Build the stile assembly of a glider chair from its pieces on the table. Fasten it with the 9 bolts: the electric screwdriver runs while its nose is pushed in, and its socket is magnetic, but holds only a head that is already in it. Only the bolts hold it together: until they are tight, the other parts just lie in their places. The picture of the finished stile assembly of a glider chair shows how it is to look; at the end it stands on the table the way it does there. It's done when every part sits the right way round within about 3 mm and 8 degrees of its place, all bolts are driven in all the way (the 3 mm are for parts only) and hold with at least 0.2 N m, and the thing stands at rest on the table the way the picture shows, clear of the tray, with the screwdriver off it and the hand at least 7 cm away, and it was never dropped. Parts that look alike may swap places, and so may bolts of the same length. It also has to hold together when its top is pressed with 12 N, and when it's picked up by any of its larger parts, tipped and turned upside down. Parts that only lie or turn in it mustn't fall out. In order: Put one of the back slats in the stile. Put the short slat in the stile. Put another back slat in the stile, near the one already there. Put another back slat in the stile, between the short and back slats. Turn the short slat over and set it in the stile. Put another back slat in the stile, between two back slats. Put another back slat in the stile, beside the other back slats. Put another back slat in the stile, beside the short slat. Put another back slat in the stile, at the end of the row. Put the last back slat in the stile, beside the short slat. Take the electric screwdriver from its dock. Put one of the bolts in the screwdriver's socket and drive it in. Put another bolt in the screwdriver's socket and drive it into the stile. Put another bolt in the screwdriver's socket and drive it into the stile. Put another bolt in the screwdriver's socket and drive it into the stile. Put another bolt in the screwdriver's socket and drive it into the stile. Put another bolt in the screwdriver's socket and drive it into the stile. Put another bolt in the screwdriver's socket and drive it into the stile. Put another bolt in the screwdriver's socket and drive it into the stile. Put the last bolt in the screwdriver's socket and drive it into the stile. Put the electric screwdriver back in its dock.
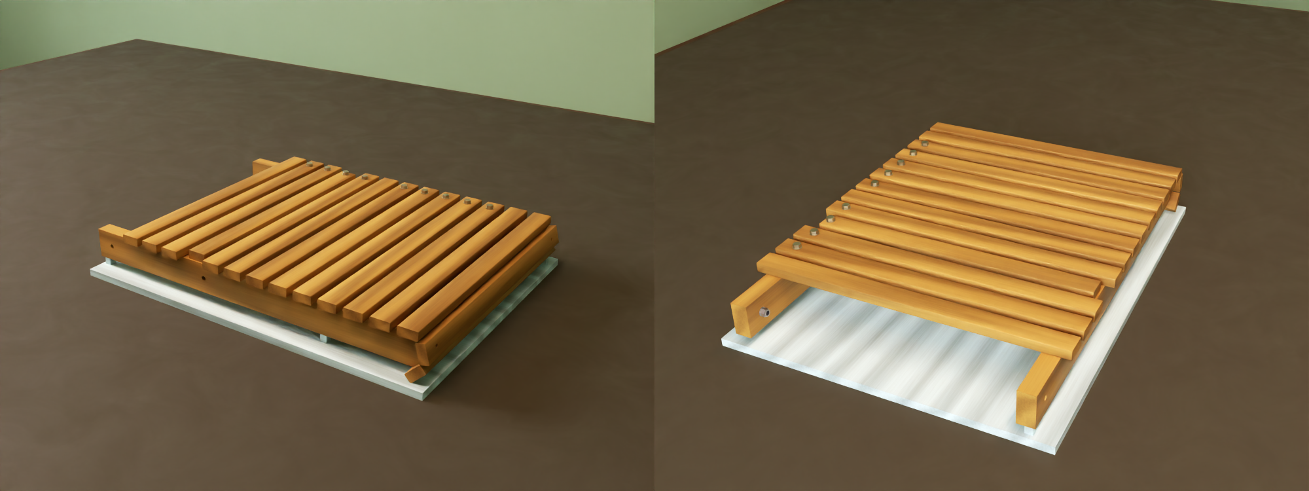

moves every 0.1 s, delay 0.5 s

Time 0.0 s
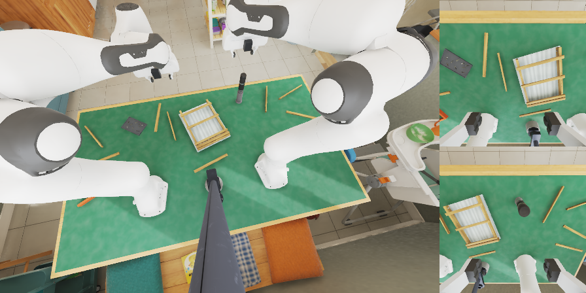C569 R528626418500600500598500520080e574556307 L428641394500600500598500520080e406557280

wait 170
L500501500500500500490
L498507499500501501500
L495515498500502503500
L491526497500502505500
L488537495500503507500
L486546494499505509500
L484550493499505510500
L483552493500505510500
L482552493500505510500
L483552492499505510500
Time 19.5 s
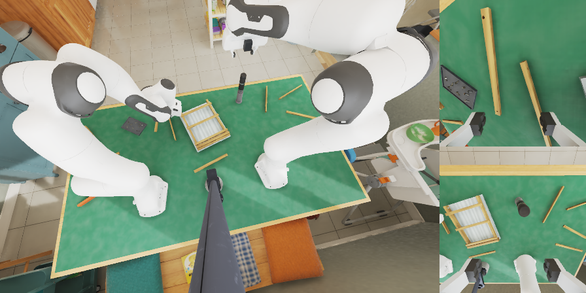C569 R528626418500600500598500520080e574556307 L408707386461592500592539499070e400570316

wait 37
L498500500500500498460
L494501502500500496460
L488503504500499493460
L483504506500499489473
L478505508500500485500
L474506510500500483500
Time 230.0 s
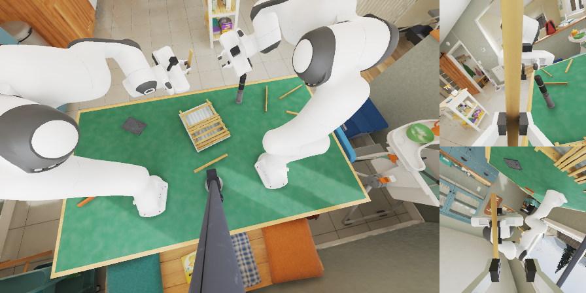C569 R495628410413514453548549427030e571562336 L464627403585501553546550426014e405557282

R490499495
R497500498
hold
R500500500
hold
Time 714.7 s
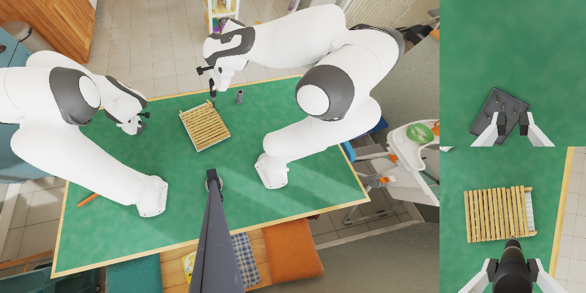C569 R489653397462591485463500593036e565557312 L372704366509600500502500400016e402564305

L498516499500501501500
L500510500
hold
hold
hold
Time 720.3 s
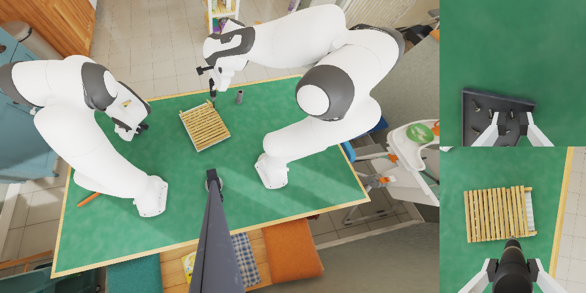C569 R489653397462591485463500593036e565557312 L364719363500600500481500402011e402574321

L501500500500500500503
hold
L500500500500500500497
hold
hold
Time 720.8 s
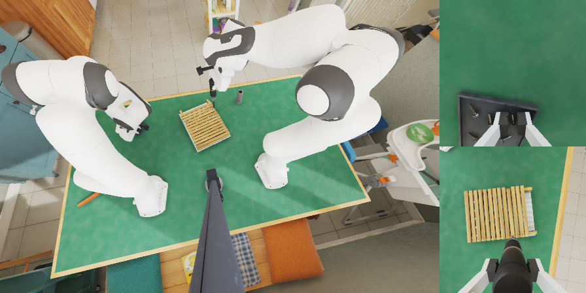C569 R489653397462591485463500593036e565557312 L364720363500600500480500402011e401574322

hold
hold
hold
L500500500500500500497
hold
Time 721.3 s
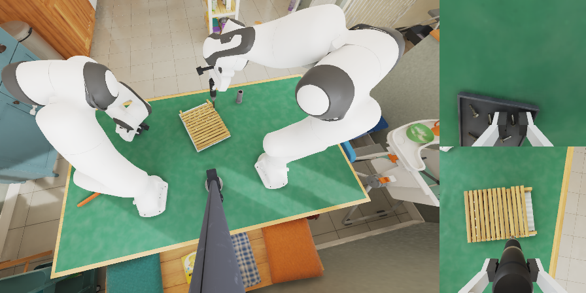C569 R489653397462591485463500593036e565557312 L364720363500600500480500402010e401574322

L500500500500500500497
hold
hold
hold
hold
L500500500500500500509
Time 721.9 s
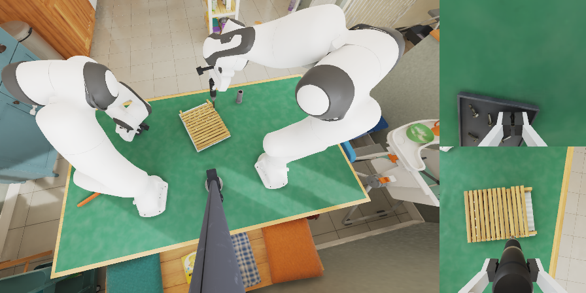C569 R489653397462591485463500593036e565557312 L364720363500600500480500402002e401574322

hold
hold
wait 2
L500500500500500500509
hold
hold
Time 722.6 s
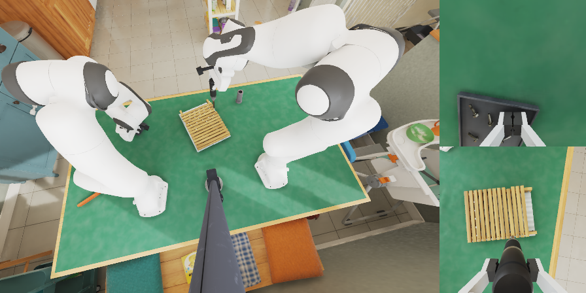C569 R489653397462591485463500593036e565557312 L364720363500600500480500402002e401574322

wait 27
R500501500
R500504501
R500506500
R500506500
R500504500
R500503500
R500502500
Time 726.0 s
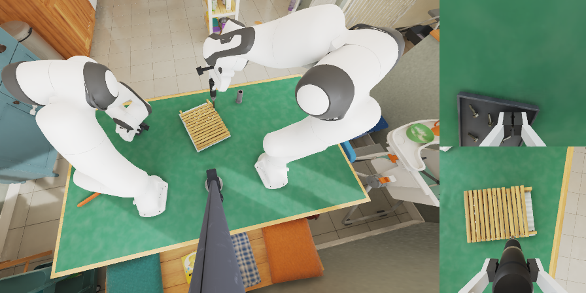C569 R488654397462591485463500593036e565557313 L364720363500600500480500402002e401574322

R500502500
hold
R500501500
R500501500
R500502500
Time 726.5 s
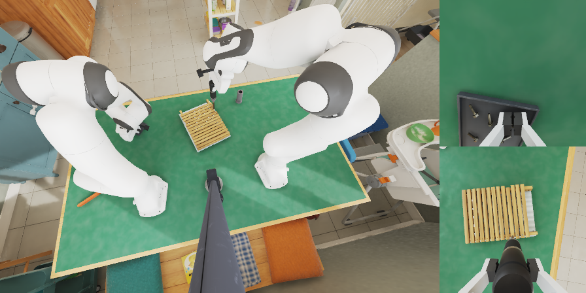C569 R488657397462591485463500593036e565558314 L364721363500600500480500402002e401574322

hold
hold
hold
hold
hold
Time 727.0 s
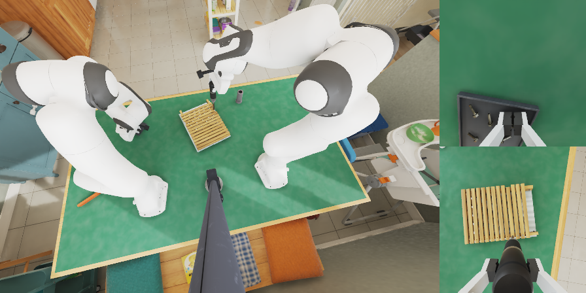C569 R488658397462591485463500593036e565558315 L364721363500600500480500402002e401574322

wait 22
R501499500
R501500500
R501500499
R500500499
R500500500
hold
R500500500
R500500500
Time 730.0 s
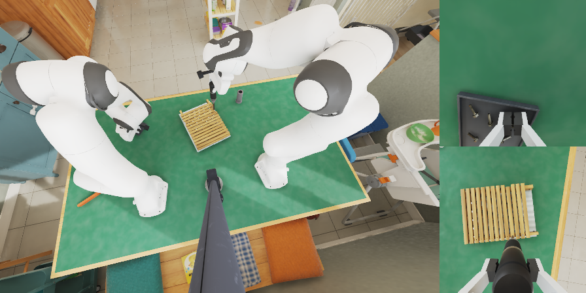C569 R489659397462591485463500593036e565558315 L364721363500600500480500402002e401574322

hold
hold
hold
hold
hold
hold
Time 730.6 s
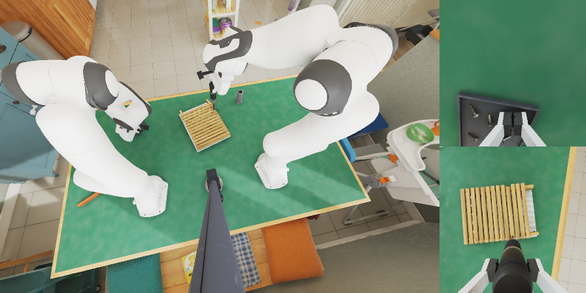C569 R488659397462591485463500593036e564558315 L364721363500600500480500402002e401574322

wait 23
R500501500
R500502500
R500503500
R500504500
hold
hold
hold
R501503500
hold
R500503499
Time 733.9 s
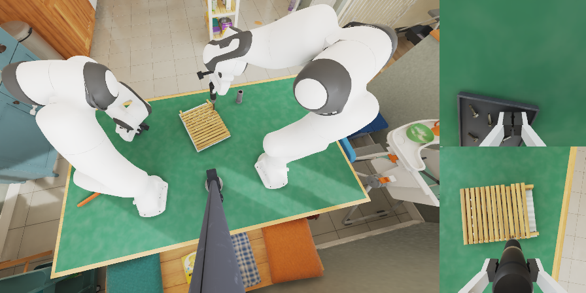C569 R488660397462591485463500593036e564558316 L364720363500600500480500402002e401574322

hold
R500503499
hold
hold
R500503500
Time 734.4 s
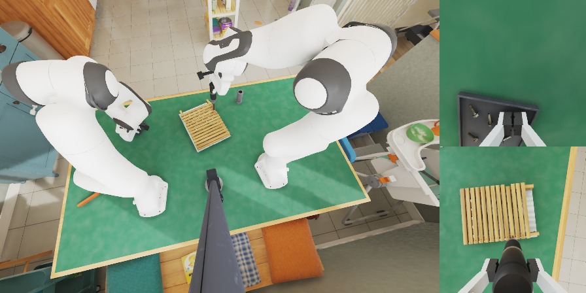C569 R489660397461591485463500593036e564558316 L364720363500600500480500402002e401574322

hold
hold
hold
hold
hold
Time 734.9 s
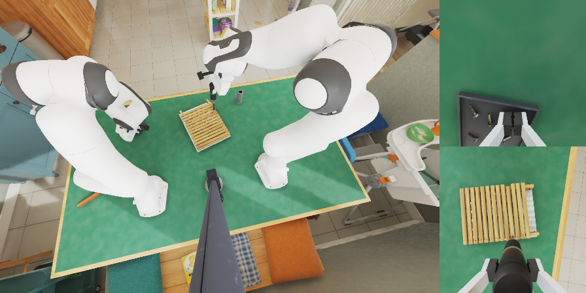C569 R488660397461591485463500593036e564558316 L364720363500600500480500402002e401574322

R500503499
hold
hold
hold
hold
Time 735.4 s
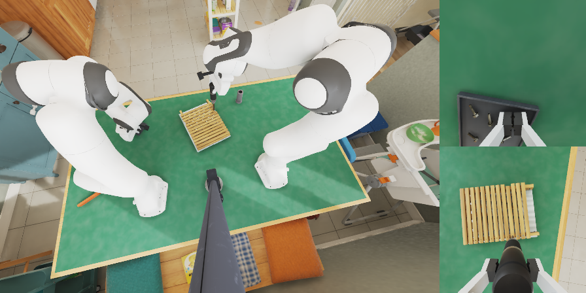C569 R488660397461591485463500593036e564558316 L364720363500600500480500402002e401574322

R500503500
hold
R500503500
hold
hold
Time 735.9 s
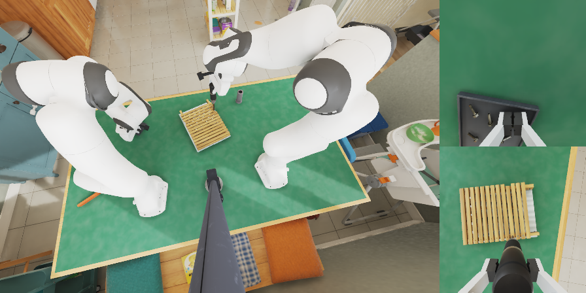C569 R488660397462591485463500593036e564558316 L364720363500600500480500402002e401574322

R500503500
hold
R500503500
hold
R501503500
